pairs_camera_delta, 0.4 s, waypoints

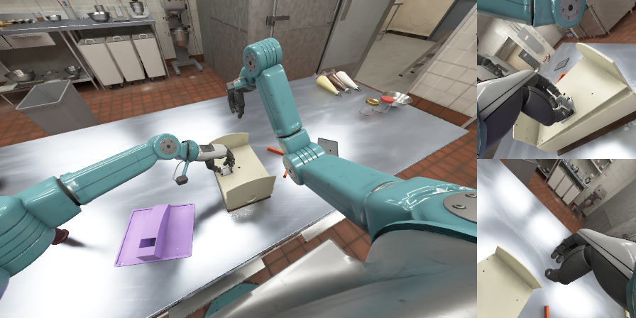R -5 -168 571, 0 66 75, -45 -67 59, 25, tips 15 27 124, 21 67 125, 4 67 125. L -50 28 568, 24 52 82, -86 51 -7, 21, tips 15 -26 124, 21 -71 126, 4 -54 120. Base. Head -27 48. Camera 559, 0 -67 -75

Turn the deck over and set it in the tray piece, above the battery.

R: position x=+0 y=+0 z=-1 grip=+1 thumb thumb_x=+0 thumb_y=+0 thumb_z=+0 middle middle_x=+0 middle_y=+0 middle_z=+0 | L: position x=+0 y=-1 z=-2 rotation rx=+0.2 ry=+0.4 rz=-0.4 grip=-15 thumb thumb_x=+6 thumb_y=-34 thumb_z=-13 index index_x=-2 index_y=+35 index_z=-16 middle middle_x=+0 middle_y=-1 middle_z=+0 | base forward=+0 left=+0 turn_left=+0.0 | head pan=+0.1 tilt=-0.2
